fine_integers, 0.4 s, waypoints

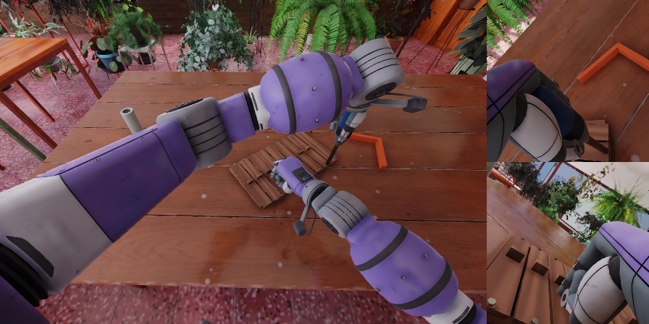R 519 32 20, 39 39 -83, 59 59 55, 0, tips 21 44 81, 17 49 125, 6 44 74, -10 40 66. L 616 -115 142, -4 -1 -100, -99 17 4, 27, tips 15 -27 123, 21 -70 125, 4 -68 124, -12 -68 122. Base. Head 17 50. Camera 177 23 480, 61 19 -77, 29 -96 0
51937,3213,2020,10701,25963,7835,0,2105,4402,8057,1702,4868,12479,594,4357,7430,-987,4038,6594,61639,-11462,14210,20049,-23746,-271,2669,1547,-2724,12328,2090,-7032,12478,361,-6753,12353,-1228,-6766,12189,0,0,0,2978,8742

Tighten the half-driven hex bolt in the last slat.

51958,3240,1312,10757,26045,7701,0,2106,4413,8063,1706,4518,12337,594,4357,7439,-987,4067,6601,61572,-11426,13092,19992,-23680,-345,1165,1929,-5715,11130,2049,-5172,11889,408,-6211,12179,-1230,-6762,12191,-2,-22,0,2969,8742
